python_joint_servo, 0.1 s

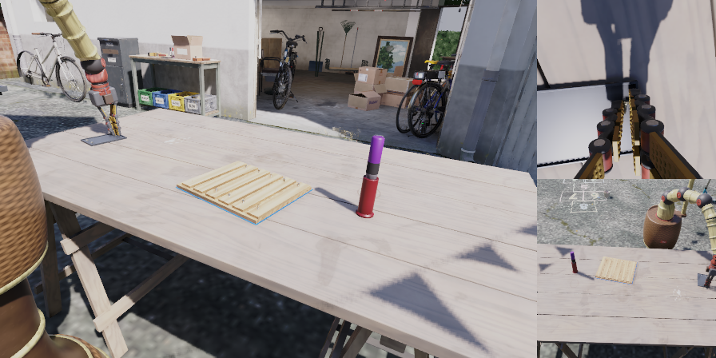R joints -26 58 9 73 -10 33 137, 711 298 24, 14 -4 -99, 96 -23 15, 6. Torso joints 259. Base. Camera -214 -897 437, 82 40 -41, 45 -89 4
arm.servo_j([-0.447, 1.013, 0.164, 1.279, -0.175, 0.577, 2.395])
arm.gripper.move(0.006)
torso.move(0.259)
base.move(0.000, 0.000, 0.000)

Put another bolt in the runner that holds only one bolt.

arm.servo_j([-0.430, 1.037, 0.148, 1.249, -0.095, 0.642, 2.311])
arm.gripper.move(0.007)
